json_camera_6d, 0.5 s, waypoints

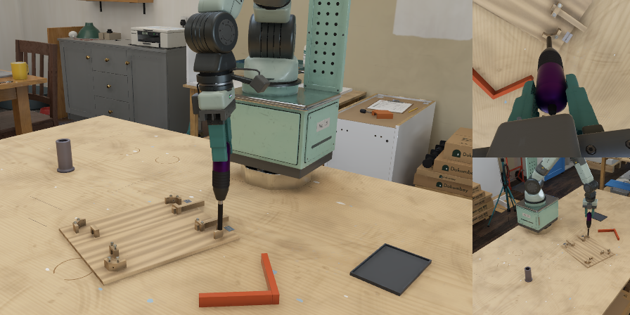R -27 -12 925, 8 95 31, 19 -32 93, 35. Camera 485, 2 -95 -33
{"arm": {"position": [-0.027, -0.012, 0.925], "rotation": [-0.979, 0.014, 0.206, 0.191, -0.321, 0.928], "gripper": 0.035}}

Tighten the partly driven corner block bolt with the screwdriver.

{"arm": {"position": [-0.027, -0.008, 0.926], "rotation": [-0.978, 0.006, 0.206, 0.193, -0.330, 0.924], "gripper": 0.000}}
